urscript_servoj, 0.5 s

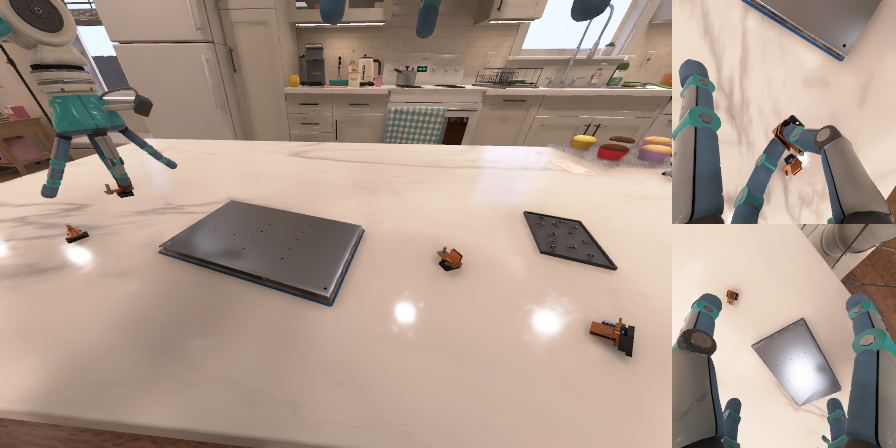R joints 93 33 -54 109 101 -106 7, 352 -48 293, 0 0 -100, 0 100 0, 126, tips 0 -73 123, 72 0 123, 0 72 123, -72 0 123. L joints 57 66 -52 79 -92 90 -99, 505 415 103, -7 -8 -99, -53 -84 10, 2, tips 0 9 123, 83 0 119, 0 -7 123, -85 0 117. Torso joints 406. Base. Camera 166 7 256, 83 7 -56, 8 -100 0
servoj([1.6219, 0.5697, -0.9498, 1.8944, 1.7697, -1.8562, 0.1239]) # right
rq_move(0) # right
set_thumb([0.000, -0.073, 0.123]) # right
set_index([0.072, 0.000, 0.123]) # right
set_middle([0.000, 0.072, 0.123]) # right
set_ring([-0.072, 0.000, 0.123]) # right
servoj([1.0034, 1.1458, -0.9140, 1.3834, -1.6124, 1.5740, -1.7278]) # left
rq_move(251) # left
set_thumb([0.000, 0.009, 0.123]) # left
set_index([0.083, 0.000, 0.119]) # left
set_middle([0.000, -0.007, 0.123]) # left
set_ring([-0.085, 0.000, 0.117]) # left
set_torso([0.406])
set_base([0.000, 0.000, 0.0000])

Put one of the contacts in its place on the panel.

servoj([1.6222, 0.5705, -0.9490, 1.8942, 1.7706, -1.8566, 0.1234]) # right
servoj([1.0827, 0.9944, -0.9450, 1.3669, -1.6173, 1.5601, -2.5819]) # left
rq_move(255) # left
set_thumb([0.000, 0.003, 0.120]) # left
set_index([0.086, 0.000, 0.116]) # left
set_middle([0.000, 0.001, 0.118]) # left
set_ring([-0.087, 0.000, 0.116]) # left
